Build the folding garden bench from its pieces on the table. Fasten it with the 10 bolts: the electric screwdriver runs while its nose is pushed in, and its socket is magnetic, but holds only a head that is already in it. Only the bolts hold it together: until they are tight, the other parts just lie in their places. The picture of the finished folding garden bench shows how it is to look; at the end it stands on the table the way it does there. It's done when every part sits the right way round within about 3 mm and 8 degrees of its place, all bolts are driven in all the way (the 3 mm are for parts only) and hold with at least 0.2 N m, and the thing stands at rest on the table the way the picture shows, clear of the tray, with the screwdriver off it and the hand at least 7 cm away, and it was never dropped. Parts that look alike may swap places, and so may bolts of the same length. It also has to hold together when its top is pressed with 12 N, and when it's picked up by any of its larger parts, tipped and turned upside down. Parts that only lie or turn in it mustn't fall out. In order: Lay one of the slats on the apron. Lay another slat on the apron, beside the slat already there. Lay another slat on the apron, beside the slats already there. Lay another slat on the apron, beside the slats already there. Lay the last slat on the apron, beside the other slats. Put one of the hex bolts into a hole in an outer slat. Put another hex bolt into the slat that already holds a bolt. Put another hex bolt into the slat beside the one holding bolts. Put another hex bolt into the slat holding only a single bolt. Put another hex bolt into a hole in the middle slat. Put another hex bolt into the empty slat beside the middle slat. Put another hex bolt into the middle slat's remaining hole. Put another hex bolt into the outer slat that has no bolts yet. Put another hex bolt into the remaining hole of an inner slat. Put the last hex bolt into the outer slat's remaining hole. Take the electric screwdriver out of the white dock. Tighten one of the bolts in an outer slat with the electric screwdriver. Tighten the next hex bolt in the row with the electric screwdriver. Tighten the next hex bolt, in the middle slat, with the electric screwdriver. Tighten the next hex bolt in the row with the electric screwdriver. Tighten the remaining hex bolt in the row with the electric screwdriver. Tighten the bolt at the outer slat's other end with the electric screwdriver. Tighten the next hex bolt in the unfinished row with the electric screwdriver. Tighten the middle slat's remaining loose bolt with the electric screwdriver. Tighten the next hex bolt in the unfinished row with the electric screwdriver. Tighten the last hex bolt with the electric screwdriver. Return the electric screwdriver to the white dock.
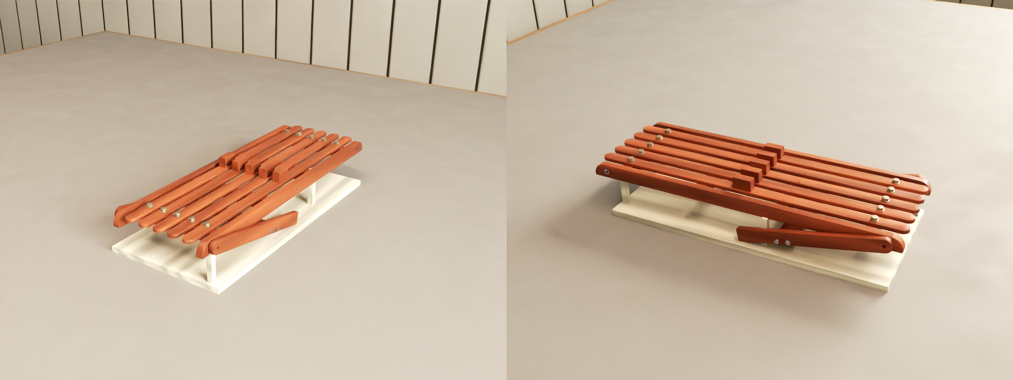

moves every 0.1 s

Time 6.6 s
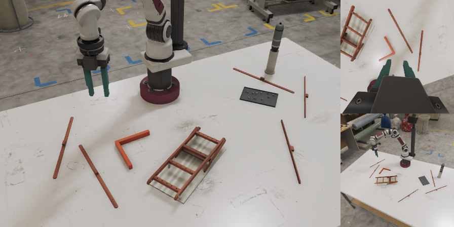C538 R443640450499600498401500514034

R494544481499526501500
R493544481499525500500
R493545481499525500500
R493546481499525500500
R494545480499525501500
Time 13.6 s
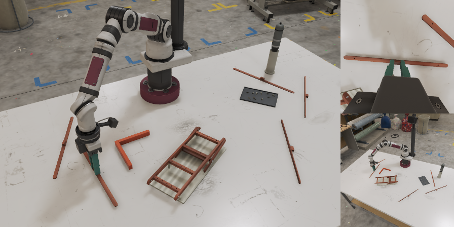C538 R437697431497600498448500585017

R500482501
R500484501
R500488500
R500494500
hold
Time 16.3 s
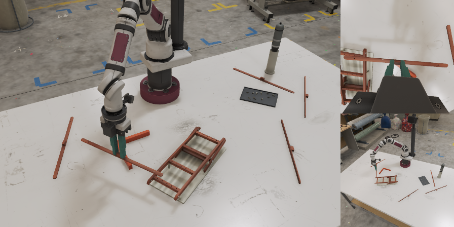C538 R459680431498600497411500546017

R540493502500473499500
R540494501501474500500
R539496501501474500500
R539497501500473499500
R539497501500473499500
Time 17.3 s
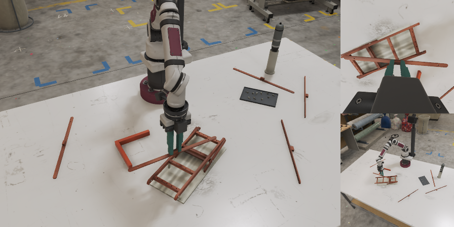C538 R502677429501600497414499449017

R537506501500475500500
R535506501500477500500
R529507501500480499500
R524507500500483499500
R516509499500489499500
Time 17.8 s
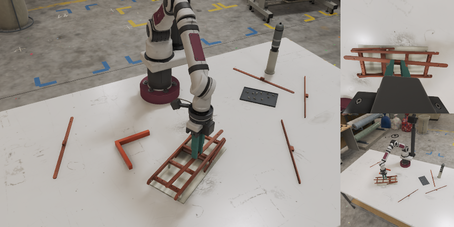C538 R518681428501600498439499421017

R509511499500494499500
R503509500
hold
hold
hold
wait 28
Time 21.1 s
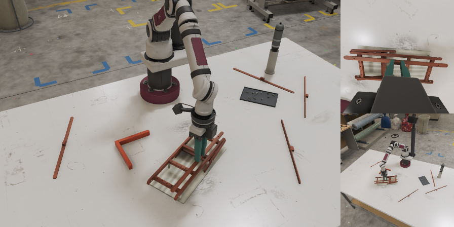C538 R520684428502600498441500419017

R499502501
R498505502
R498507502
R499507502
R499507502
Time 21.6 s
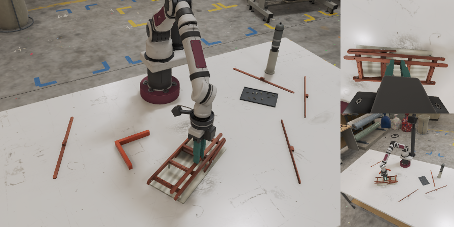C538 R519686429502600498441500419017

R499507502501499500500
R499506500
R500504499500500500500
R500503500
hold
R500502500
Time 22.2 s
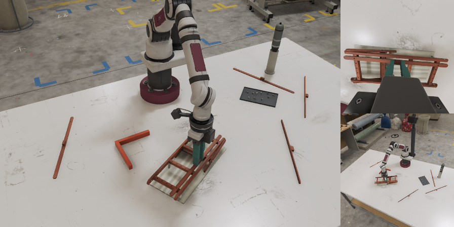C538 R519689429502600499442500419017

hold
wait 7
R500502500500500500514
R500502500500500500511
R500501500
hold
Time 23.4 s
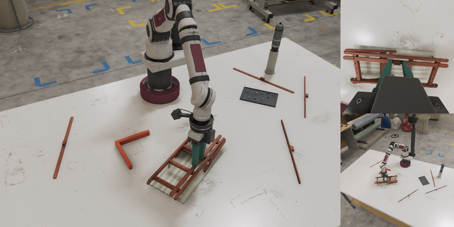C538 R519689429502600499442500419028

hold
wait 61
R501500501500500500506
R502493501
R504483502500499500500
R516483505500497500500
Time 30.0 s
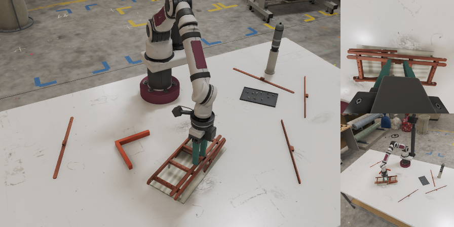C538 R520685429502600499442500418034

R532490511500494500500
R542495514500492500500
R545498516500492500500
R546499516500491500500
R547499516500491499500
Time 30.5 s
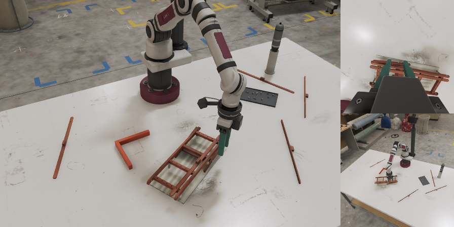C538 R542682436501600498454499411034

R548499516500491499500
R547501515501491499500
R546503515501491499500
R546504515500491499500
R547505515500492499500
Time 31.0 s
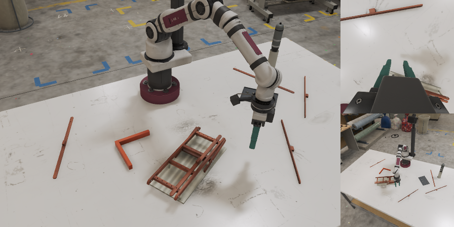C538 R567683444501600499470499405034

R548505515500492499500
R548506515500491498500
R547507515500491498500
R544507514500492499500
R539507510500493499500
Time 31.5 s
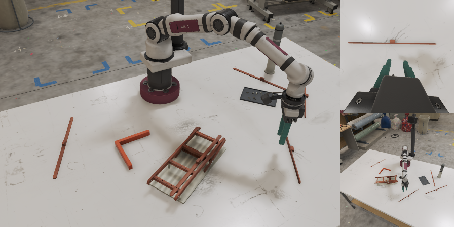C538 R593686451501600499485500401034

R531506507500494499500
R521505505500496499500
R513506503500498498500
R507509501
R504508500
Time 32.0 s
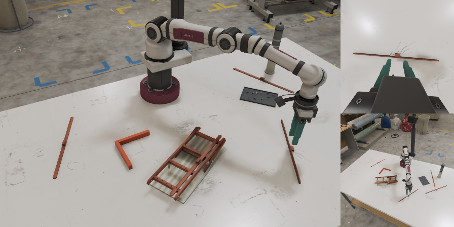C538 R603689453502600500492500400034

hold
hold
hold
hold
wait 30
R502503500499500501500
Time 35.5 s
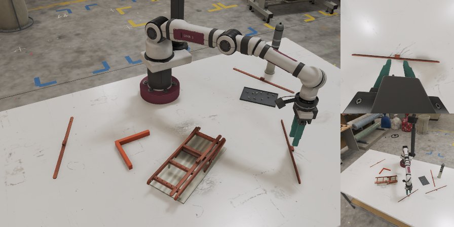C538 R604690453503600500491500400034

R504507500497500501500
R506511500496500500500
R507514500496500500500
R505514500
R503513501
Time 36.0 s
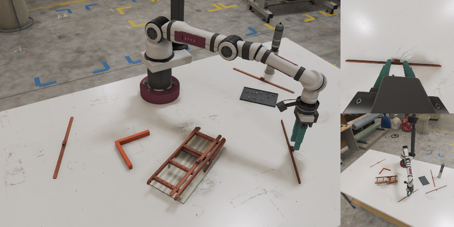C538 R606696453502600494491494401034

R502511500
R501508499
R498504499
R496501500
R494499500
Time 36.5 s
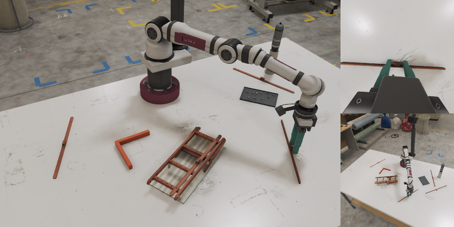C538 R606700453502600494492494401034

R493499501
R493499500
R493500500
R493500500
R494499501
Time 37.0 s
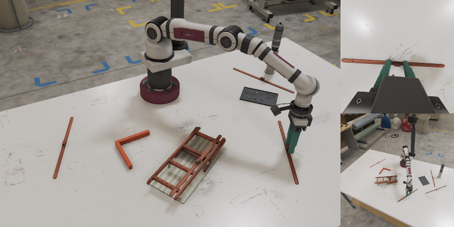C538 R602700454502600494491494401034

hold
hold
hold
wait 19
R500500500500500500494
R500500500502500500500
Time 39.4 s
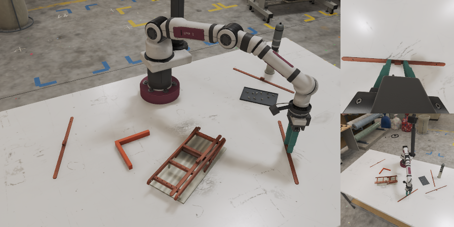C538 R601699454502600494491494401034

R499501500503500499500
R499502500503500499500
R500501500503500500500
hold
hold
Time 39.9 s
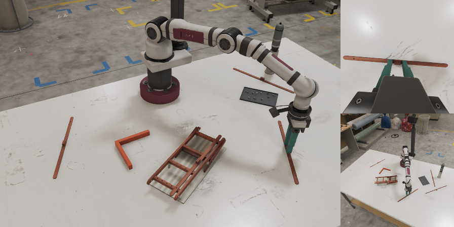C538 R601700454502600499491499400028

R500500500500500500485
hold
hold
hold
hold
R500497499500500500494
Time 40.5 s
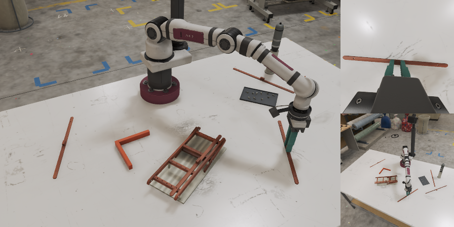C538 R601700454502600499491499400017

R500492499
R499486500
R499483501
R499483500
R500485500
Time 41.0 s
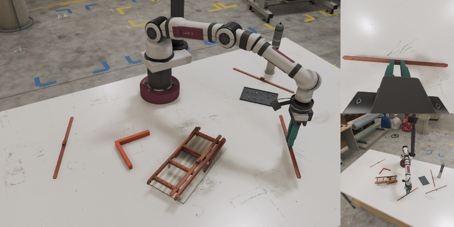C538 R601692454503600499491499400017

R500490500
R500496500
hold
hold
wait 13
R499499500
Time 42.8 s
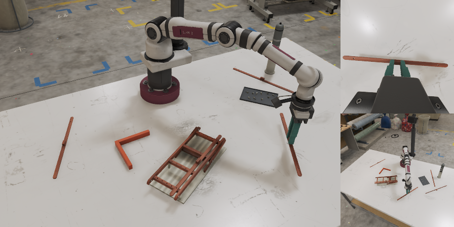C538 R601690454502600499491499400017

R494495499500501500500
R487490497500502500500
R475488493500505500500
R462490489500507500500
R454492487500508501500
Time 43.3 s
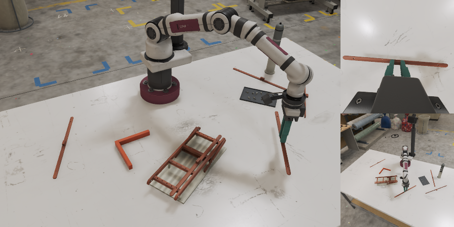C538 R590686451504600499485499401017

R451493486500509501500
R450493485500509501500
R449493485500509502500
R449494485501509502500
R449495486501509502500
